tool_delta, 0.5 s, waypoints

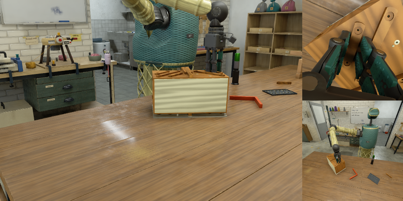R 268 197 1137, 0 100 1, -72 0 -70, 21. Base. Camera 387, 0 29 96, 100 1 0

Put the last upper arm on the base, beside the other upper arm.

R500464477500500496505 B500500500
